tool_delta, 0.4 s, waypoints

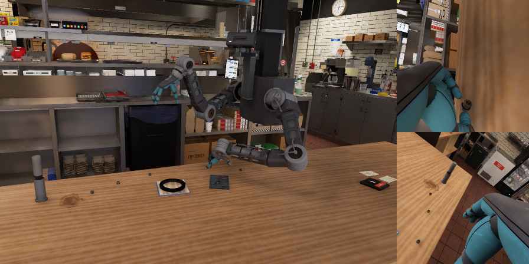R -155 250 1467, 0 100 0, -92 0 -38, 96, tips 15 -12 123, 21 106 124, 4 106 125, -13 107 122. L 79 615 1516, -57 78 27, -40 2 -92, 15, tips 17 -26 107, 17 -68 107, 6 -44 74, -10 -40 66. Base. Camera 623, 1 27 96, 100 -3 0

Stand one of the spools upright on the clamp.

R500500500 L504501497500557498501t500501501i500500500m500500500r500500500
